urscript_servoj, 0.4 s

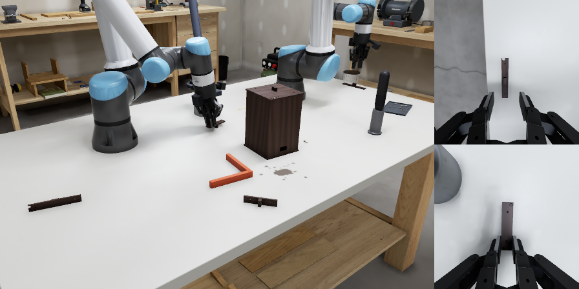R joints 43 -8 153 151 80 -57, 153 -93 39, -4 20 -98, 98 19 0, 18. L joints -98 -7 133 127 90 -97, 141 800 114, 0 0 -100, 3 -100 0, 44. Camera 1212 -871 544, -72 55 -42, 61 79 0
servoj([0.7526, -0.1392, 2.6688, 2.6398, 1.3979, -0.9990]) # right
rq_move(201) # right
servoj([-1.7125, -0.1202, 2.3240, 2.2090, 1.5738, -1.6843]) # left
rq_move(124) # left

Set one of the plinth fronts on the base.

rq_move(255) # right
servoj([-1.7143, -0.0580, 2.3564, 2.3042, 1.5738, -1.6950]) # left
rq_move(178) # left
